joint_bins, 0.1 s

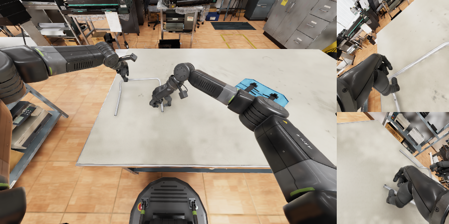R joints 81 16 -72 75 94 -69 -44, 528 44 781, 0 0 -100, -10 99 0, 14, tips 17 27 106, 18 68 108, 6 43 74, -10 40 66, -21 39 59. L joints 114 31 -124 67 83 -43 52, 712 254 821, 0 0 -100, -99 -11 0, 14, tips 18 -26 106, 17 -67 107, 7 -43 74, -10 -40 66, -21 -39 59. Torso joints 178. Base. Camera 160 2 1249, 58 1 -81, 1 -100 0

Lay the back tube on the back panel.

127 128 128 127 128 128 127 37 128 128 128 128 128 128 128 128 128 128 128 128 128 128 128 127 128 128 127 127 129 128 38 128 128 128 128 128 128 128 128 128 128 128 128 128 128 128 128 128 128 128
